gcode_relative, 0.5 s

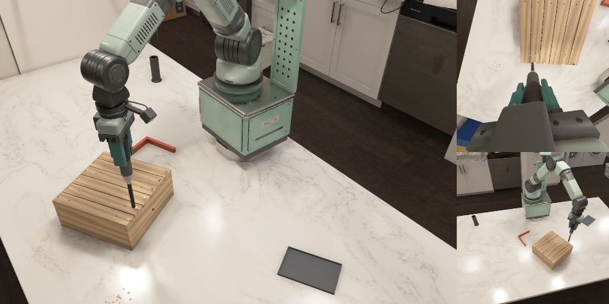R 496 154 296, 0 1 -100, -73 -69 -1, 34. Camera 762 914 913, -48 -62 -62, -79 61 0

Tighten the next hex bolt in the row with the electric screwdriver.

G91 G1 X-4.8 Y-2.7 Z-3.7 A0.0 B0.0 C0.0 S0.0
